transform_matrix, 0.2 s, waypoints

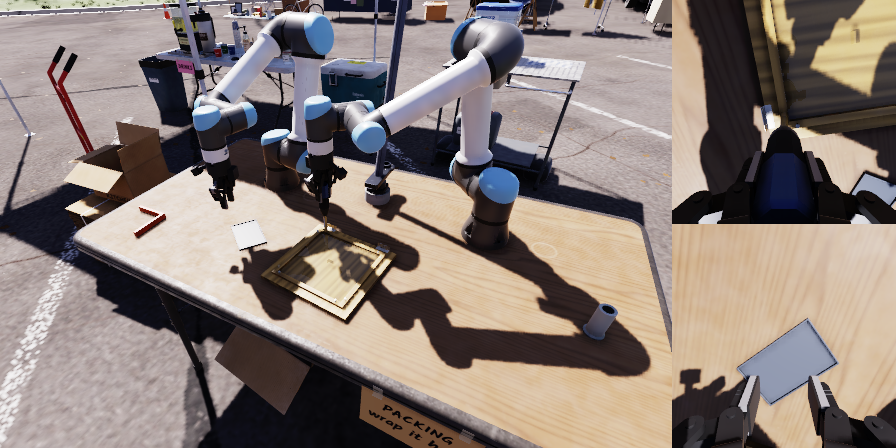R 433 -359 151, 0 0 -100, -96 -28 0, 41. L 299 -68 176, -1 1 -100, 97 -26 -1, 33. Camera 1122 430 773, -70 -39 -60, -47 88 -3
right matrix: 0.281 -0.960 0.000 0.433 -0.960 -0.281 -0.004 -0.359 0.004 0.002 -1.000 0.151; gripper: 0.041
left matrix: 0.262 0.965 -0.006 0.299 0.965 -0.262 0.011 -0.068 0.009 -0.009 -1.000 0.176; gripper: 0.033

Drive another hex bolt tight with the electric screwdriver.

right matrix: 0.281 -0.960 -0.001 0.433 -0.960 -0.281 -0.004 -0.359 0.004 0.002 -1.000 0.151
left matrix: 0.262 0.965 -0.003 0.299 0.965 -0.262 0.008 -0.068 0.007 -0.005 -1.000 0.171; gripper: 0.000
